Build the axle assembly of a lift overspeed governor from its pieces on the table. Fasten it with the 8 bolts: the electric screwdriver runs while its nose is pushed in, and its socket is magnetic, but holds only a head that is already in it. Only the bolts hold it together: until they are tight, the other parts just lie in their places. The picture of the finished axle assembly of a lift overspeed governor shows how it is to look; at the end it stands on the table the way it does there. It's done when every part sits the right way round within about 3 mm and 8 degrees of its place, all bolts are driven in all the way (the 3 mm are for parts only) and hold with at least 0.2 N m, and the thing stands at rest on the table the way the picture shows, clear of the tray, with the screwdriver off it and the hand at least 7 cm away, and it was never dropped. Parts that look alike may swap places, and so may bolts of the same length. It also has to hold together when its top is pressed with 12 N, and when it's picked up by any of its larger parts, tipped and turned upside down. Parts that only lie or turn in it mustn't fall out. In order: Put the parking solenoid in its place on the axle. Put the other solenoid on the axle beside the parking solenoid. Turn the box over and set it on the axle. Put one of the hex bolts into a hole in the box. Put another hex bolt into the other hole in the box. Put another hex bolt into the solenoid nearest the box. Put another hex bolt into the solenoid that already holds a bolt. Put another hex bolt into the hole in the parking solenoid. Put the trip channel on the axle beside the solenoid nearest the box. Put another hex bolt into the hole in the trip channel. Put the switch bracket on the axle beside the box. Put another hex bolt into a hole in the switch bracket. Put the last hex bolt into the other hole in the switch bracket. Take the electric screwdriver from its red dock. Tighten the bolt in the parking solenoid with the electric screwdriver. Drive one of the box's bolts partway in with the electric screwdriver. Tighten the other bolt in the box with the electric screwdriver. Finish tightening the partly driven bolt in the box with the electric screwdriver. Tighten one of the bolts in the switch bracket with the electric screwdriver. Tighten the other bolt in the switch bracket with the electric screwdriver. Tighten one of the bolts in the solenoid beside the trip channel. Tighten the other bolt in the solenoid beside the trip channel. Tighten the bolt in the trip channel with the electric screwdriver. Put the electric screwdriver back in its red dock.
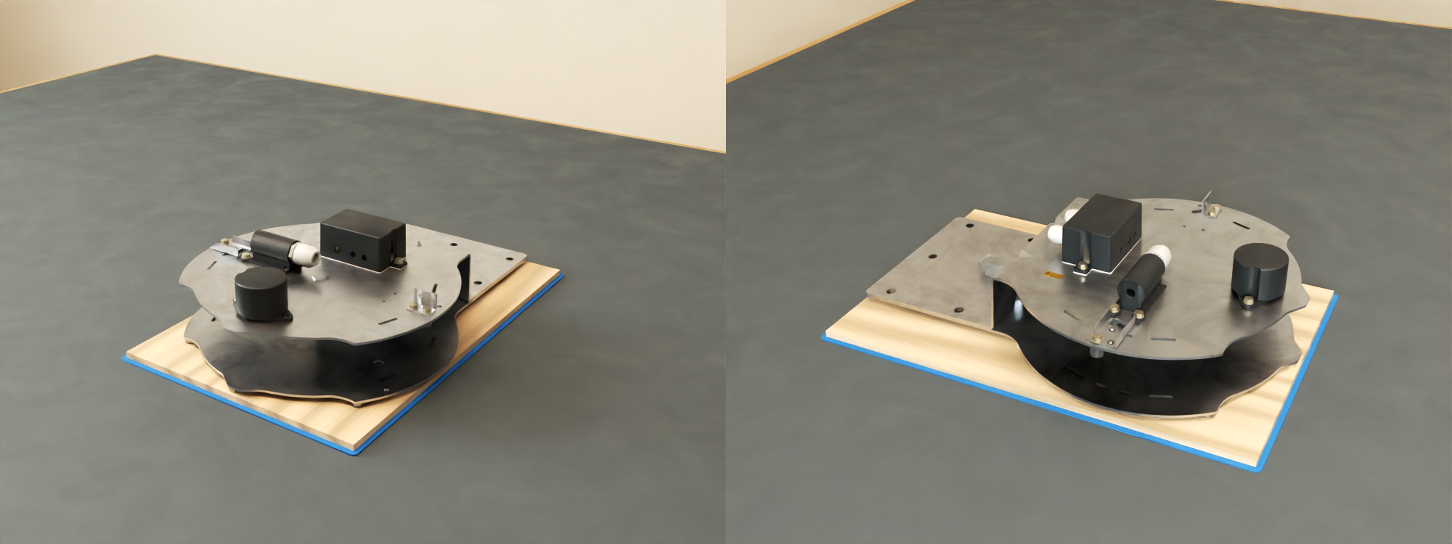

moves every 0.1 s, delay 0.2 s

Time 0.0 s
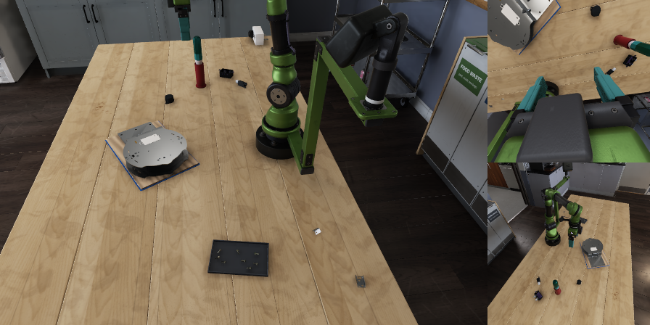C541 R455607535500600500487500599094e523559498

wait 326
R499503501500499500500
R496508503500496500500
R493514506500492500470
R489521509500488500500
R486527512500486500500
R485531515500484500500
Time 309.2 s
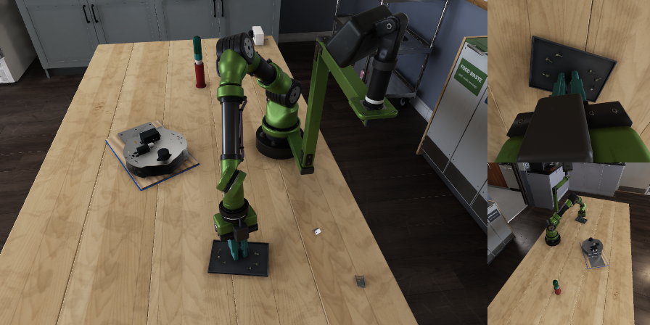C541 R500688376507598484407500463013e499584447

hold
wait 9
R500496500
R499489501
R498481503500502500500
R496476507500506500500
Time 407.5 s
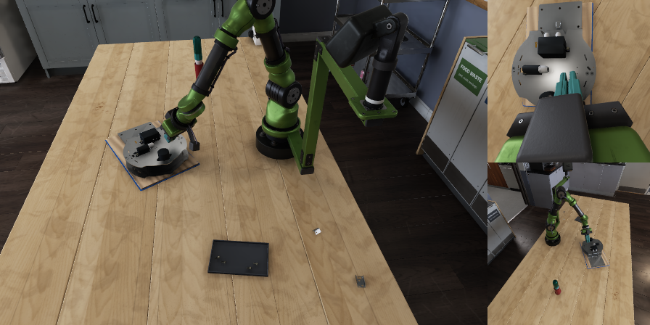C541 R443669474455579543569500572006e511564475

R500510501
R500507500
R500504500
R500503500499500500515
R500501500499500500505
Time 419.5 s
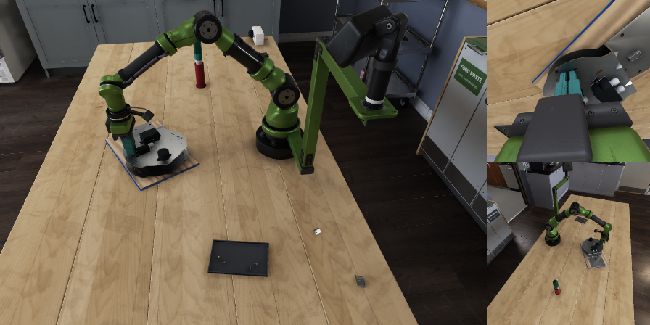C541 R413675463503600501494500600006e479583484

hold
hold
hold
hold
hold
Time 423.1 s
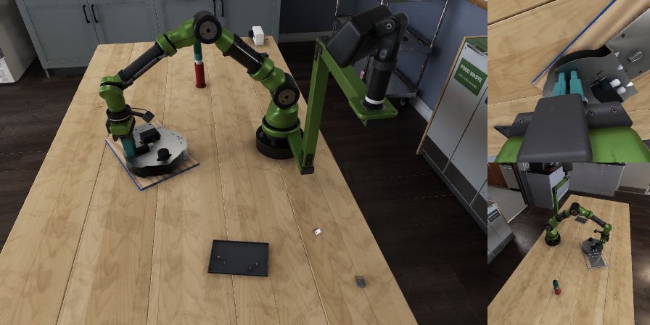C541 R413675463503600500495500600010e478583484

hold
hold
hold
hold
hold
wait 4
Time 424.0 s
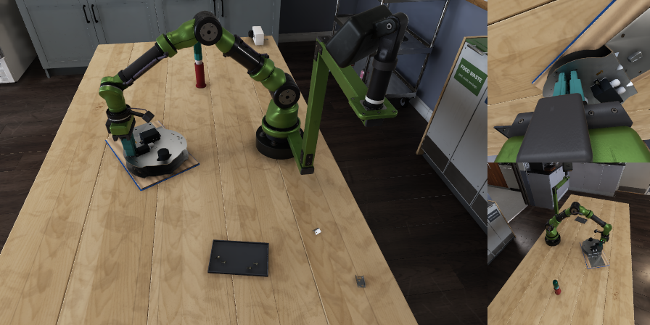C541 R413675463503600500495500600010e479583481

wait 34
R500499500
R499493500
R498485500
R499481499
R501480496500501501500
R506482490500501502500
R512485483500502502500
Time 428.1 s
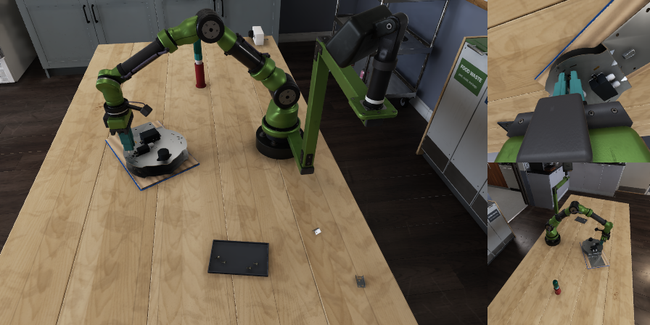C541 R413668462502600500495500600010e481580481

R518486475500503503500
R523486469500503505500
R527486465500504505500
R528488463500504505500
R528489464500504506500
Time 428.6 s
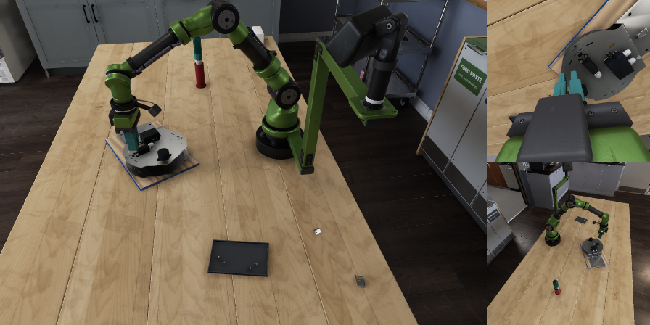C541 R424659448495600501501500600010e493572477

R529490464500504506500
R530493464500504505500
R531495464500504505500
R531496464500505506500
R531497464501505506500
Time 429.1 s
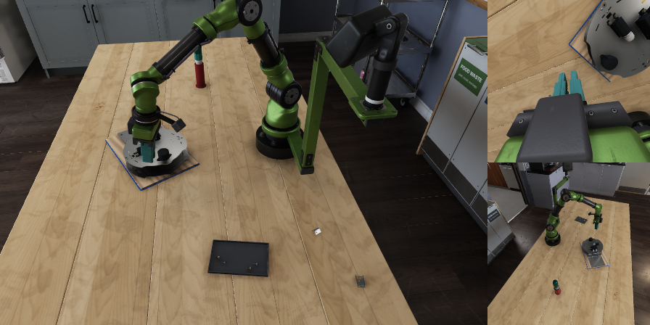C541 R442655426482598502509500600010e505567472

R531499463501504506500
R530502462500504505500
R528504462500504505500
R527504463501504506500
R528506464501505506500
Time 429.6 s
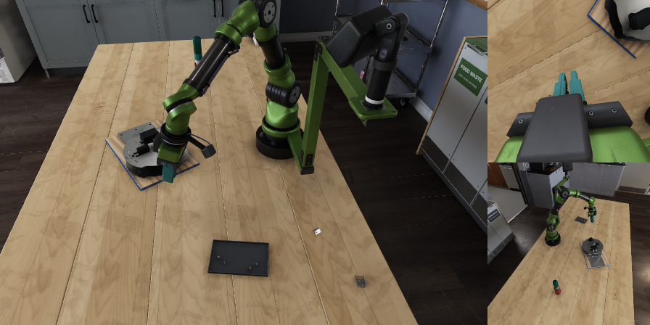C541 R459655405472596505517500599010e513567464

R527508465501505505500e504510477
R527512466501504505500e497514477
R528516466501503505500e493517476
R526520467501503505500e492521474
R524524469501504505500e491525472
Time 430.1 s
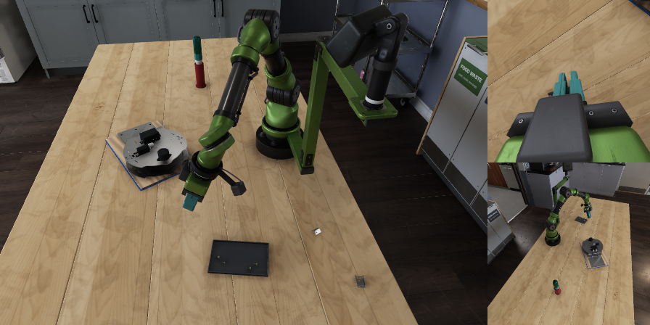C541 R473660388463593509524500597010e513574450

R522529472501503505500e490529472
R520531475501503504500e490531473
R517528480500502503500e492529478
R515523485500501502500e494524483
R511517490500501502500
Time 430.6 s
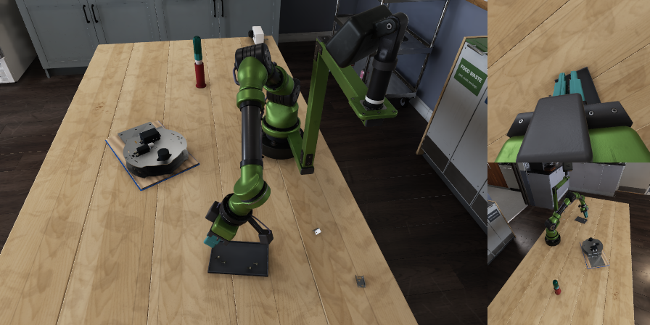C541 R485677373456589514530500595010e509590435

R506512493e498513492
R502506497
R500502499500500500500
hold
hold
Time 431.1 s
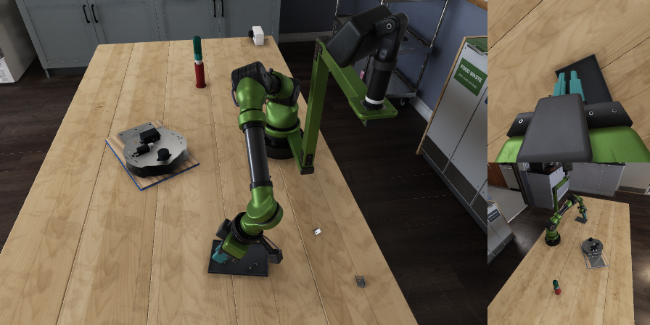C541 R488681370455588514531501595010e508596431

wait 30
R500501501
R500503502
R501504502500500500503
R501505502
R501505501
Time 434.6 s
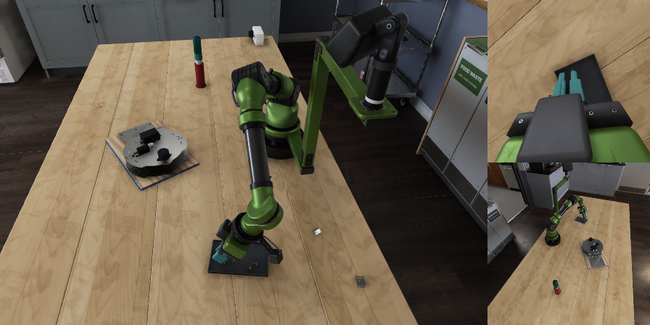C541 R488682371455588514531501595010e507596432

R500505500
R500506500
R500506501
R501505501
R500504500
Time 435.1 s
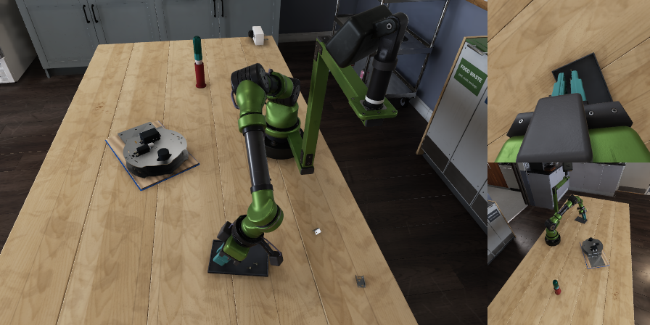C541 R488685371455588514531500595013e507597431

R500504499
R500504500
R500503500
R500502500
R500503500
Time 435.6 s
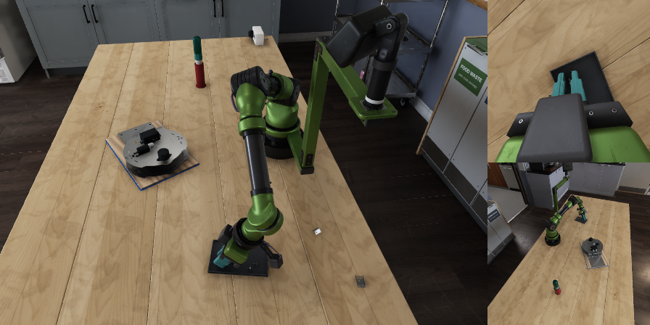C541 R488687371455588514531501595013e507598430

R500500500
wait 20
R500500500500500500487
hold
hold
hold
hold
hold
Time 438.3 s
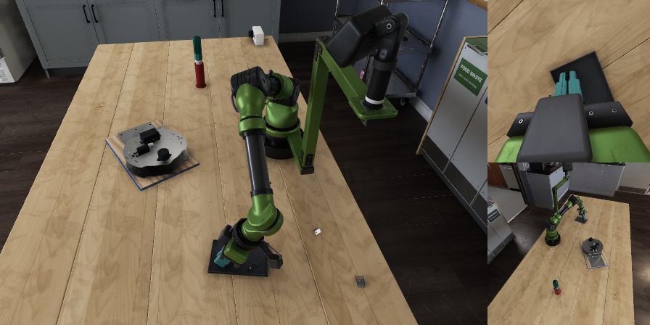C541 R488687371455588514531501595006e507598430

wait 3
Re507497499
hold
hold
R500499500
R500494501
R499487502e494495506
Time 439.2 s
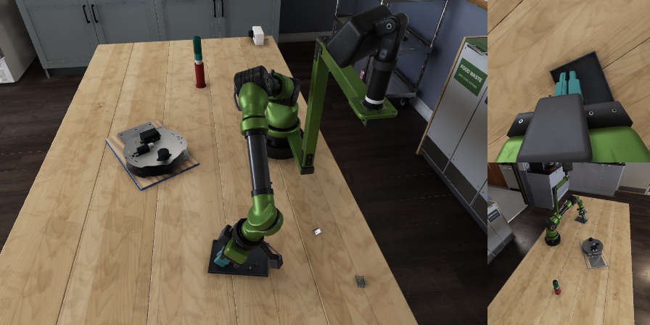C541 R488687371455588514531500595006e509597430

R497485505500501500500
R494486510
R492488517500502500500
R489491525500504500500
R486491533500505500500
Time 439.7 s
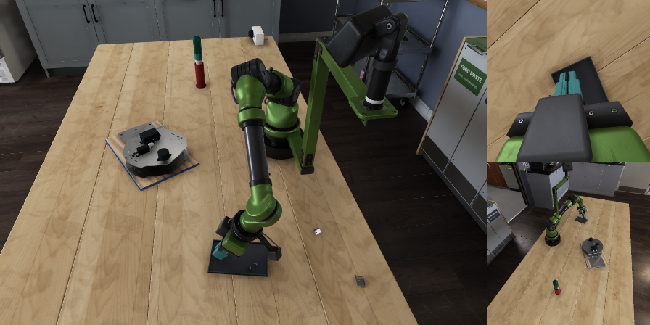C541 R486680376455588515533501594006e506591435

R483489539501505500500
R481488542501505500500
R481489543500506500500
R481490544500506500500
R480491545501506500500
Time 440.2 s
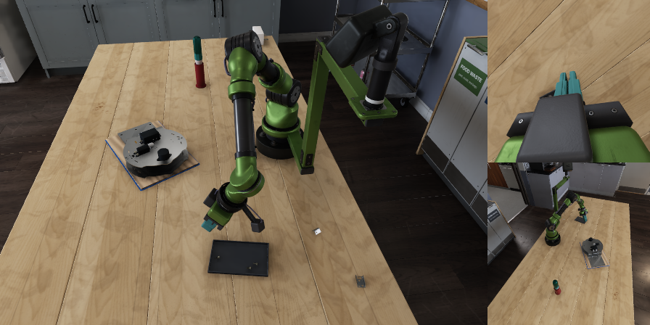C541 R477675395456588519540501591006e503579450

R480491544501505500500
R480491542501505500500
R481493542500506499500
R481495542500506500500
R481496543501506500500
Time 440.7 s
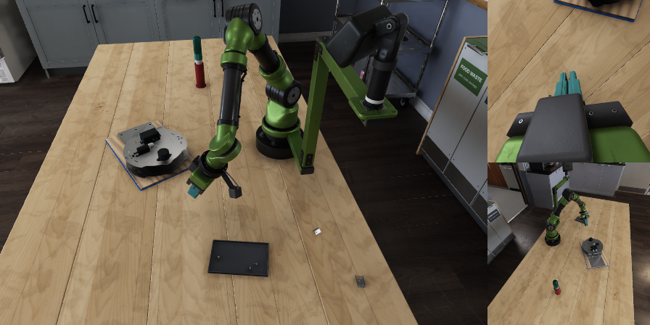C541 R466670419459588523550500587006e504569466

R481496543501506500500
R480495544500505500500
R480495545500505500500
R481496545500506500500
R482498544501506500500
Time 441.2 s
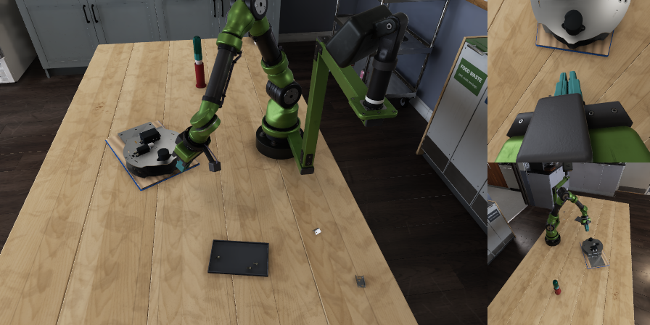C541 R454667445462588528560500580006e508564477

R483500543501505500500
R484502541500505500500
R486501536500505500500
R489501529500504500500
R492503519
